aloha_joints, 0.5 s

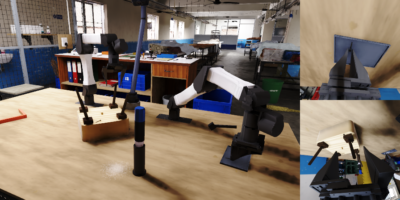R joints 73 -5 94 68 108 30, 178 -22 954, 41 26 -87, -62 78 -5, 74. L joints -49 55 47 78 90 32, 373 627 777, 0 0 -100, -99 15 0, 12. Camera 1135 604 1220, -88 -37 -30, -39 92 2
[-0.859, 0.966, 0.819, 1.356, 1.574, 0.563, 0.16, 1.279, -0.090, 1.644, 1.186, 1.892, 0.528, 0.99]

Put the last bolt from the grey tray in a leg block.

[-0.858, 0.964, 0.831, 1.341, 1.573, 0.563, 0.00, 1.279, -0.090, 1.644, 1.186, 1.892, 0.529, 0.99]
